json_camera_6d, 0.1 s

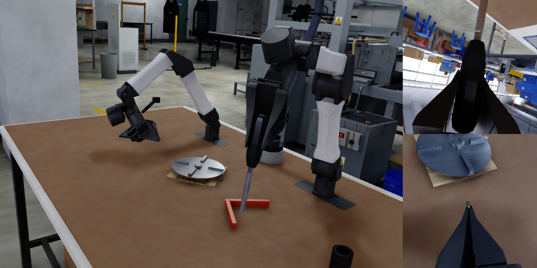R -162 17 1365, 48 78 -40, -54 -10 -83, 1. L 105 19 718, -41 71 -58, 91 25 -34, 29. Camera 531, 6 -95 -31
{"right": {"position": [-0.162, 0.017, 1.365], "rotation": [0.692, -0.615, -0.378, -0.543, -0.098, -0.834], "gripper": 0.001}, "left": {"position": [0.105, 0.019, 0.718], "rotation": [0.095, 0.664, 0.741, 0.907, 0.248, -0.339], "gripper": 0.029}}

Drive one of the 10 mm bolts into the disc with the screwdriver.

{"right": {"position": [-0.145, 0.009, 1.336], "rotation": [0.554, -0.711, -0.433, -0.639, -0.029, -0.769], "gripper": 0.000}, "left": {"position": [0.073, 0.008, 0.744], "rotation": [0.136, 0.688, 0.713, 0.853, 0.284, -0.437], "gripper": 0.019}}
